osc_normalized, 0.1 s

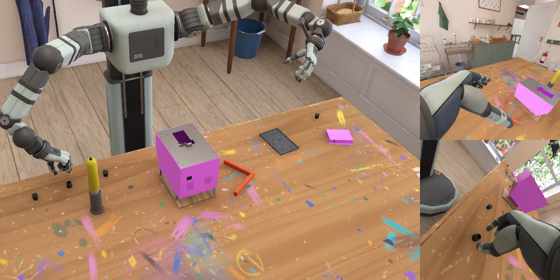R 397 -429 69, 0 -1 -100, 19 98 -1, 19, tips 12 17 105, 13 61 105, 5 36 62, -8 34 56. L 550 376 390, -16 -77 -62, -98 21 0, 81, tips 13 10 103, 18 -89 104, 3 -89 105, -11 -90 102. Base. Camera 1664 -603 1218, -67 40 -63, 47 88 7

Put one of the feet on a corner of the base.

[-0.004, -0.004, -0.006, 0.000, 0.000, 0.000, 0.55, 0.000, 0.000, 0.000, 0.000, 0.000, 0.000, 0.000, 0.000, 0.000, 0.000, 0.000, 0.000, 0.000, 0.000, 0.000, 0.000, 0.000, 0.000, -1.00, 0.000, 0.000, 0.000, 0.000, 0.000, 0.000, 0.000, 0.000, 0.000, 0.000, 0.000, 0.000, 0.000, 0.000, 0.000]
